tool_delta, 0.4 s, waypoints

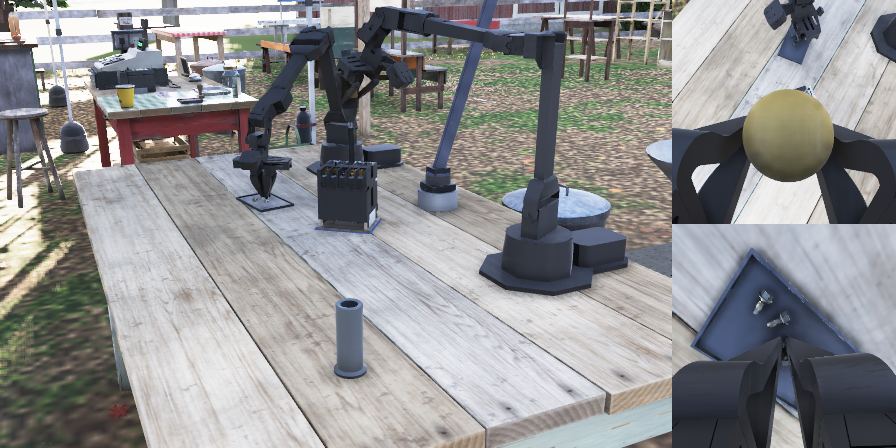R -199 509 1789, 0 100 3, 97 0 -23, 4. L 22 227 1547, -38 87 31, 63 -1 78, 35. Camera 525, -1 31 95, 100 2 0

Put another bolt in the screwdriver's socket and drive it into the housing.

R502499486502501494496 L500500500500500500490
